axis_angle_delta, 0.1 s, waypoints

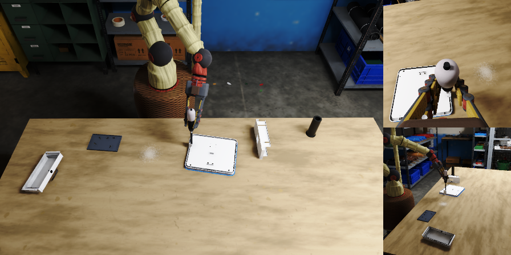R 498 168 935, 60 -16 -79, -24 -97 1, 29. Base. Camera 1373 171 1893, -66 0 -75, 0 100 0

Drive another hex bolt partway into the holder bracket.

position: 0.0 -0.1 0.0; rotation: -0.51 -0.72 -0.47 0.1; gripper: 0.0
base: 0.0 -0.1 0.0
